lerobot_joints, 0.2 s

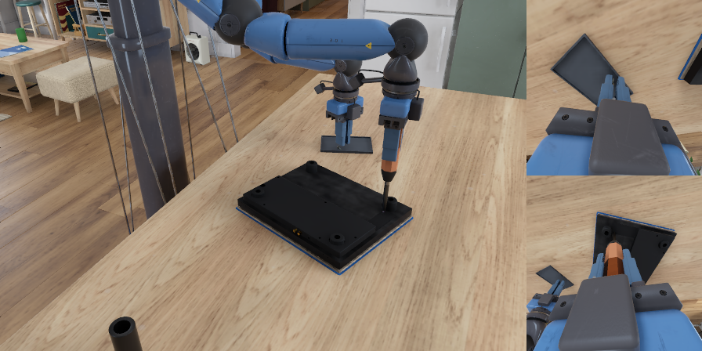R joints -17 44 48 0 -92 7, 651 -39 184, 0 0 -100, 18 -98 0, 31. L joints -1 -2 92 0 -89 -19, 425 209 39, 1 -1 -100, -35 -94 0, 9. Torso joints 761. Base. Camera 923 -855 638, -51 69 -52, 82 58 -4
{"right_j1.pos": -17.0, "right_j2.pos": 44.4, "right_j3.pos": 47.7, "right_j4.pos": 0.3, "right_j5.pos": -92.4, "right_j6.pos": 6.9, "right_grip.pos": 33, "left_j1.pos": -1.2, "left_j2.pos": -2.0, "left_j3.pos": 91.6, "left_j4.pos": -0.3, "left_j5.pos": -89.4, "left_j6.pos": -19.4, "left_grip.pos": 10, "t1.pos": 761.1, "forward.pos": 0.0, "left.pos": 0.0, "turn_left.pos": 0.0}

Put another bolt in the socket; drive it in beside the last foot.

{"right_j1.pos": -17.0, "right_j2.pos": 44.4, "right_j3.pos": 46.9, "right_j4.pos": 0.3, "right_j5.pos": -91.2, "right_j6.pos": 6.9, "right_grip.pos": 0, "left_j1.pos": -1.2, "left_j2.pos": -1.8, "left_j3.pos": 91.4, "left_j4.pos": -0.3, "left_j5.pos": -89.4, "left_j6.pos": -19.4, "left_grip.pos": 10, "t1.pos": 760.9, "forward.pos": 0.0, "left.pos": 0.0, "turn_left.pos": 0.0}
